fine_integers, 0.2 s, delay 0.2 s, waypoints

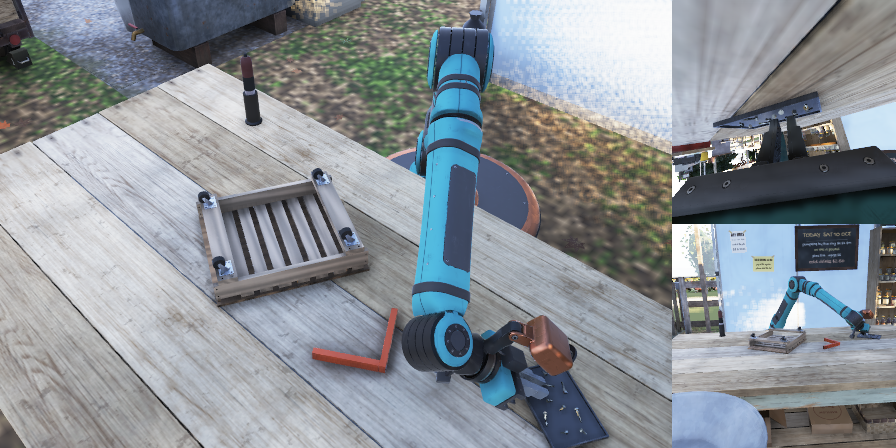R 658 619 28, -57 56 -59, -70 -71 0, 10. Base. Camera 1260 757 889, -52 -52 -68, -69 72 -1
65757,61933,2820,-23447,9642,11881,1018,0,0,0

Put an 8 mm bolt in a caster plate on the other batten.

65786,61949,2095,-23446,9643,11881,1018,-58,-63,2
